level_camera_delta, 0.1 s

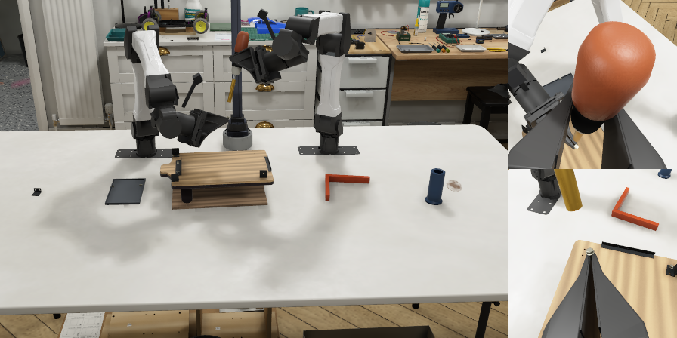R -80 626 1581, 87 39 29, 39 -22 -89, 2. L -49 469 1643, -89 39 24, 40 39 83, 29. Camera 835, 0 44 90, 100 0 0

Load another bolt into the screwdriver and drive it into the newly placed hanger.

R501498500503501499498 L500500500500500500490
